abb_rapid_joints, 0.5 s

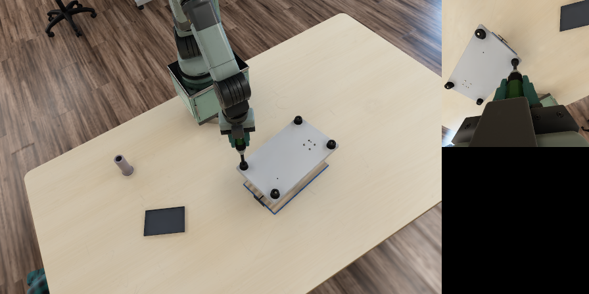R joints 19 18 11 118 -5 45 23, 397 -93 288, 0 0 -100, -47 -88 0, 31. Camera 894 -322 1084, -53 18 -83, 49 86 -13
MoveAbsJ [18.5,18.2,11.0,117.6,-4.7,44.5,23.0], vmax, fine, tool0;
g_MoveTo 31.4;

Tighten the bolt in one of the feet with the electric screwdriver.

MoveAbsJ [18.4,18.5,10.9,118.0,-5.0,43.8,23.2], vmax, fine, tool0;
g_MoveTo 0.0;
